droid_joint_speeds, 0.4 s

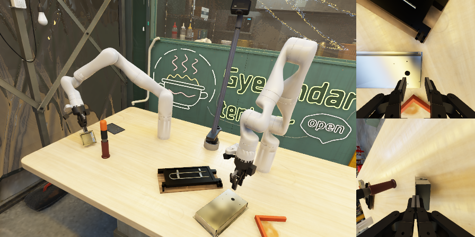R joints -64 56 2 69 -28 83 53, 391 -705 854, 23 56 -80, -30 -74 -60, 0. L joints 6 25 -13 121 9 36 88, 397 231 867, 0 0 -100, -92 39 0, 38. Camera 1173 251 1484, -83 -36 -42, -43 90 8

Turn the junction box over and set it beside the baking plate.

[0.57, -0.60, 0.22, 0.68, 0.29, -0.75, -0.38, 1.00, 0.00, 0.00, 0.00, 0.00, 0.00, 0.00, 0.00, 0.55]
